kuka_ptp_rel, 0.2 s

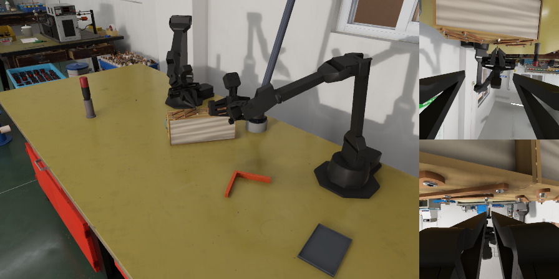R joints 42 -6 137 106 39 -130, 275 -113 159, 12 92 -38, -99 12 -3, 6. L joints 38 10 107 83 65 -112, 299 51 224, -29 -91 -28, 95 -31 1, 66. Camera 1002 781 664, -58 -64 -50, -74 67 1

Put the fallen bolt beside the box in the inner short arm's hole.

R: PTP_REL {A1 0.32, A2 0.14, A3 0.28, A4 1.19, A5 -0.49, A6 -2.38}
R: GRIP(3.5)
